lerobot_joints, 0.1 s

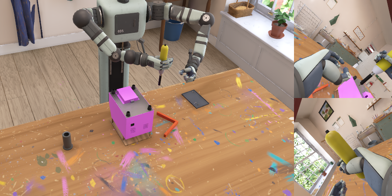R joints 121 19 35 98 -39 22 24, 582 71 381, 2 100 1, 100 -2 1, 0, tips 12 46 97, 18 38 103, 4 33 101, -10 35 101. L joints 99 51 35 102 -54 7 0, 576 146 269, 24 -96 11, -97 -24 0, 6, tips 15 -26 90, 15 -53 92, 6 -37 62, -8 -33 55. Torso joints 719. Base. Camera 1753 -579 1218, -71 32 -63, 37 93 7
{"right_j1.pos": 120.8, "right_j2.pos": 18.7, "right_j3.pos": 34.7, "right_j4.pos": 98.3, "right_j5.pos": -38.7, "right_j6.pos": 21.9, "right_j7.pos": 24.0, "right_grip.pos": 0, "right_thumb_x.pos": 11.6, "right_thumb_y.pos": 46.1, "right_thumb_z.pos": 97.2, "right_index_x.pos": 17.5, "right_index_y.pos": 38.3, "right_index_z.pos": 103.1, "right_middle_x.pos": 4.1, "right_middle_y.pos": 33.0, "right_middle_z.pos": 100.6, "right_ring_x.pos": -9.8, "right_ring_y.pos": 35.5, "right_ring_z.pos": 100.8, "left_j1.pos": 99.2, "left_j2.pos": 51.1, "left_j3.pos": 34.5, "left_j4.pos": 101.6, "left_j5.pos": -53.8, "left_j6.pos": 7.1, "left_j7.pos": 0.2, "left_grip.pos": 8, "left_thumb_x.pos": 14.7, "left_thumb_y.pos": -25.9, "left_thumb_z.pos": 90.3, "left_index_x.pos": 14.9, "left_index_y.pos": -53.1, "left_index_z.pos": 91.6, "left_middle_x.pos": 5.6, "left_middle_y.pos": -36.8, "left_middle_z.pos": 61.8, "left_ring_x.pos": -8.1, "left_ring_y.pos": -33.4, "left_ring_z.pos": 55.4, "t1.pos": 718.9, "forward.pos": 0.0, "left.pos": 0.0, "turn_left.pos": 0.0}

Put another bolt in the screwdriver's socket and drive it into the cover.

{"right_j1.pos": 122.2, "right_j2.pos": 23.6, "right_j3.pos": 31.0, "right_j4.pos": 100.6, "right_j5.pos": -41.3, "right_j6.pos": 17.4, "right_j7.pos": 21.5, "right_grip.pos": 0, "right_thumb_x.pos": 16.9, "right_thumb_y.pos": 63.8, "right_thumb_z.pos": 86.5, "right_index_x.pos": 15.7, "right_index_y.pos": 22.0, "right_index_z.pos": 93.9, "right_middle_x.pos": 4.6, "right_middle_y.pos": 31.6, "right_middle_z.pos": 99.6, "right_ring_x.pos": -9.9, "right_ring_y.pos": 34.3, "right_ring_z.pos": 99.4, "left_j1.pos": 109.6, "left_j2.pos": 52.3, "left_j3.pos": 34.3, "left_j4.pos": 110.0, "left_j5.pos": -41.8, "left_j6.pos": 12.2, "left_j7.pos": -1.1, "left_grip.pos": 8, "left_thumb_x.pos": 14.8, "left_thumb_y.pos": -26.0, "left_thumb_z.pos": 90.3, "left_index_x.pos": 14.8, "left_index_y.pos": -53.2, "left_index_z.pos": 91.5, "left_middle_x.pos": 5.6, "left_middle_y.pos": -36.7, "left_middle_z.pos": 61.4, "left_ring_x.pos": -8.1, "left_ring_y.pos": -33.4, "left_ring_z.pos": 54.8, "t1.pos": 722.7, "forward.pos": 0.0, "left.pos": 0.1, "turn_left.pos": 0.0}
